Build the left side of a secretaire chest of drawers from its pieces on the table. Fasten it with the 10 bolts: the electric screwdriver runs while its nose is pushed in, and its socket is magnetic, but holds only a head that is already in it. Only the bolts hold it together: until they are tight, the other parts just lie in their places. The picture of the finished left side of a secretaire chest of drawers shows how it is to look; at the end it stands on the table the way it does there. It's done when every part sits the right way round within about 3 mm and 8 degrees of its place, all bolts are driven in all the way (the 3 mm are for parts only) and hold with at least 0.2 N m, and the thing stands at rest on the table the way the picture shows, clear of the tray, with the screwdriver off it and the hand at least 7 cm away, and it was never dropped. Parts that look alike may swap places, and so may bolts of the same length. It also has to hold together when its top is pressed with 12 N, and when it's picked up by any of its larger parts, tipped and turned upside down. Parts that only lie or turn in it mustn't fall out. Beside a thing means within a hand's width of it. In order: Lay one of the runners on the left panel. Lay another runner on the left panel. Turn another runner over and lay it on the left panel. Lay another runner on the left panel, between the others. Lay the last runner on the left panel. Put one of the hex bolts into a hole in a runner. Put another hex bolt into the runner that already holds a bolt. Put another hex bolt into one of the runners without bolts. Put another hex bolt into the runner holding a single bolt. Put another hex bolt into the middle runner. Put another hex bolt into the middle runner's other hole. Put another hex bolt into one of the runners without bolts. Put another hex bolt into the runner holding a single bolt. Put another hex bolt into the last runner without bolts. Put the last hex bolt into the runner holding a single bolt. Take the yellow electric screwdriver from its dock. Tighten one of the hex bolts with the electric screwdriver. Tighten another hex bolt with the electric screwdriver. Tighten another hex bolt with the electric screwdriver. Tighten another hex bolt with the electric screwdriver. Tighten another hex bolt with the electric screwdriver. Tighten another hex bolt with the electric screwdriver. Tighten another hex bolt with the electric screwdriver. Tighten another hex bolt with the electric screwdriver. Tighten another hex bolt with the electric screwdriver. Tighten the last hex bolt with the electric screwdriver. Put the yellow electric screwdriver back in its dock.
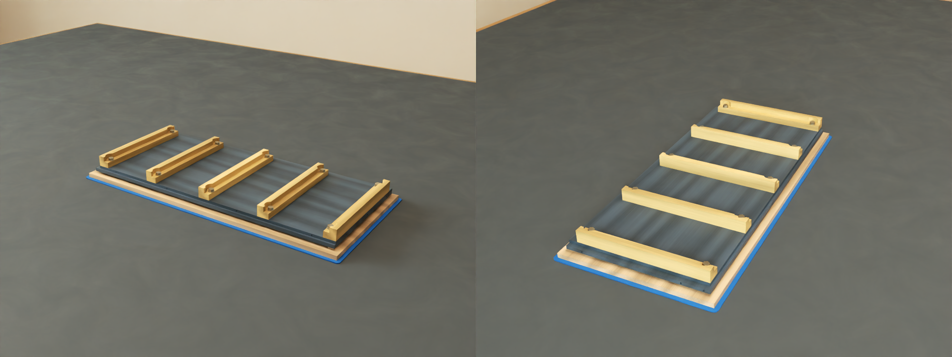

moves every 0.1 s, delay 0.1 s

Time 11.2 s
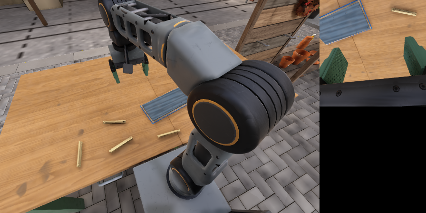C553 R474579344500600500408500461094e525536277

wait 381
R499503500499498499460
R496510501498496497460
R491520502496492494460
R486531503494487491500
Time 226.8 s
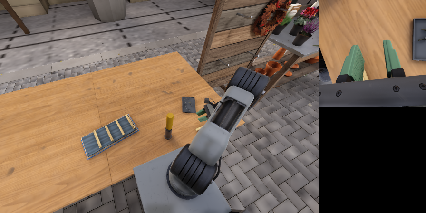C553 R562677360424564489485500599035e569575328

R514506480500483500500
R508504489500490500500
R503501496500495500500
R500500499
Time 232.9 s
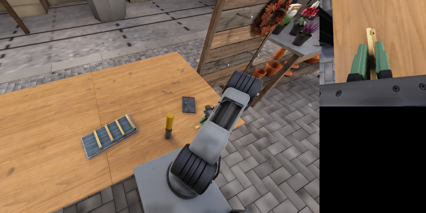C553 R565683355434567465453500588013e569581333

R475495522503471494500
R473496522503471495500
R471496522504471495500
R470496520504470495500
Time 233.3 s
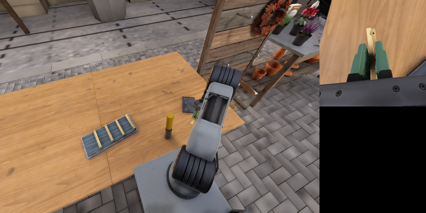C553 R555680364459573445421502562013e554580340

R469496519504470495500
R467497518504471496500
R465496518504470497500
R465497517503470497500
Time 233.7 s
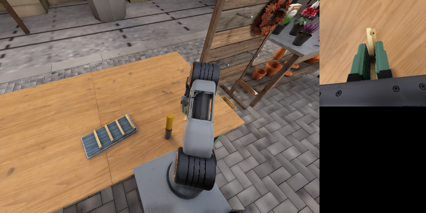C553 R541679372491579439403506523013e537579344

R465497516503470497500
R464498514504470497500
R462498513504470498500
R462498511503470498500
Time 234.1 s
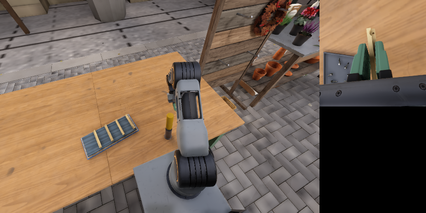C553 R526677379521581446403510478013e521579345

R460498511502469498500
R459498509502470498500
R459498506503471498500
R459498504503470498500
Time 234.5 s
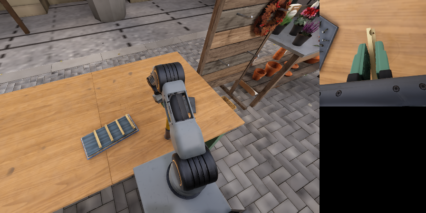C553 R509677384544582463422514439013e506579342

R458498502502470498500
R457499501501470498500
R456499499501470498500
R455500498502470498500
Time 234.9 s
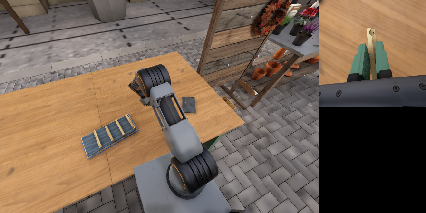C553 R491676385558581489457519412013e493578336

R455499497502469498500
R456498495501470497500
R454498493501470497500
R453499490501470498500
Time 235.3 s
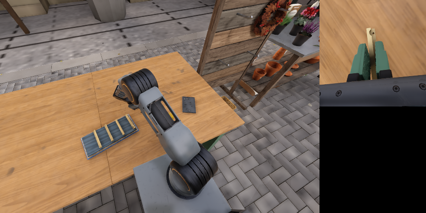C553 R472675384559579517500521402013e482578328

R454499488501470498500
R455499485501470497500
R455499482502469496500
R455499480502470496500
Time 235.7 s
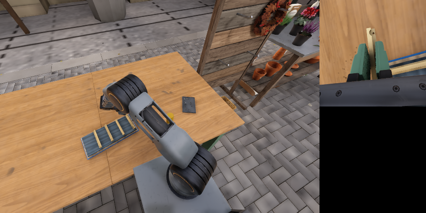C553 R452675378549576543544522413013e474577319

R455499478501470497500
R456500477501470497500
R456501475502470496500
R456501473502470496500
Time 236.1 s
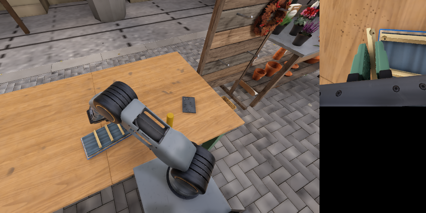C553 R433675369529573562578520441013e468576309

R458501470502470496500
R459501468502470495500
R458502465503470495500
R459502463503470496500
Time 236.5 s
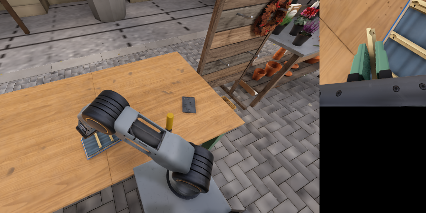C553 R415675356503569572597515482013e463576300

R460502461503470496500
R461502459504470495500
R463503458504471495500
R469505462504474496500
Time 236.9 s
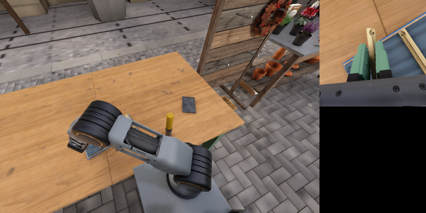C553 R398676340476566571596507525013e460576292

R477508469503479497500
R486512479502486498500
R493514489501493499500
R498513497
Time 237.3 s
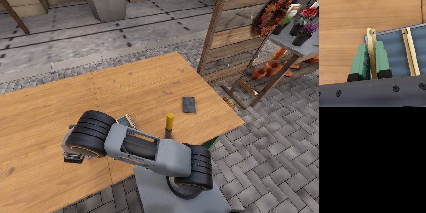C553 R387680326459565564584500554013e458579286

R500510500
R501506500
hold
hold
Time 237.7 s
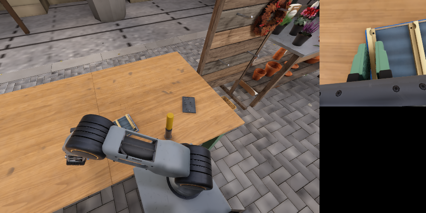C553 R387684325458565564583500556013e456582286

R500500501
hold
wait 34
R500500500500499500500
R500501500
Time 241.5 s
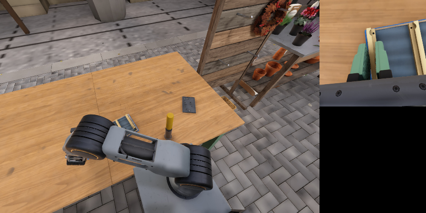C553 R387684325458565564583500555013e456583286

R500503501500499500500
R500504501
R500504500
R500504500
